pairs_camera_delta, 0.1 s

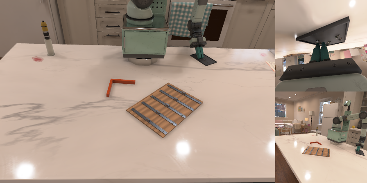R 405 -225 1311, 13 97 -18, 98 -9 18, 7. Camera 649, 4 -78 -62

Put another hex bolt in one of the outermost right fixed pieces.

position x=+0 y=-2 z=-3 rotation rx=+1.8 ry=+1.6 rz=-0.3 grip=+1
